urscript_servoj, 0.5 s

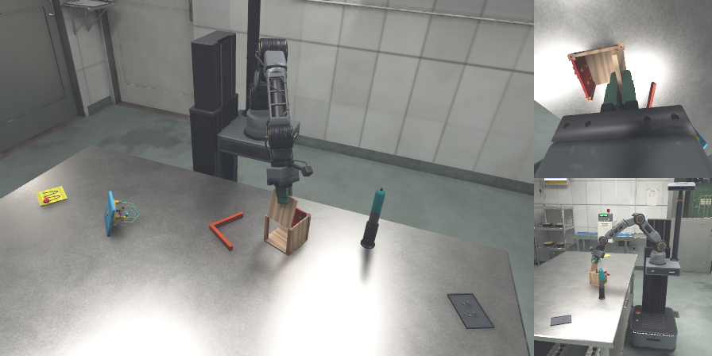R joints 64 35 90 8 32 128, 329 -517 183, 24 -33 -91, -33 -91 24, 4. Torso joints 480. Base. Camera 580 -1441 872, -27 80 -54, 94 35 5
servoj([1.1107, 0.6195, 1.5633, 0.1342, 0.5528, 2.2395])
rq_move(244)
set_torso([0.480])
set_base([0.000, 0.000, 0.0000])

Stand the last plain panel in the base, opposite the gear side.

servoj([1.1759, 0.7102, 1.3969, 0.3166, 0.7776, 2.1090])
rq_move(255)
set_base([0.000, 0.000, 0.0003])
